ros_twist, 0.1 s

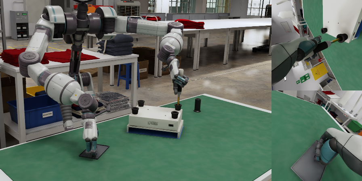R 932 -249 1, 5 9 -99, 87 -49 0, 0, tips 24 48 133, 28 68 135, 9 55 93. L 830 379 263, 61 64 -47, -62 75 22, 0, tips 85 -118 98, 31 -51 99, 7 -52 90. Base. Camera 2296 -789 715, -84 47 -26, 48 88 3

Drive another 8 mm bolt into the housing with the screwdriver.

right_twist: {linear: {x: 0.000, y: 0.000, z: 0.000}, angular: {x: 0.00, y: 0.00, z: 0.00}}
right_gripper: {position: 0.001}
right_thumb: {thumb_x: 0.000, thumb_y: 0.000, thumb_z: 0.000}
right_index: {index_x: 0.000, index_y: 0.000, index_z: 0.000}
right_middle: {middle_x: 0.000, middle_y: 0.000, middle_z: 0.000}
left_twist: {linear: {x: -0.002, y: 0.002, z: -0.010}, angular: {x: 0.00, y: 0.00, z: 0.00}}
left_gripper: {position: 0.000}
left_thumb: {thumb_x: 0.000, thumb_y: 0.000, thumb_z: 0.000}
left_index: {index_x: 0.000, index_y: 0.000, index_z: 0.000}
left_middle: {middle_x: 0.000, middle_y: 0.000, middle_z: 0.000}
cmd_vel: {linear: {x: 0.000, y: 0.000}, angular: {z: 0.00}}
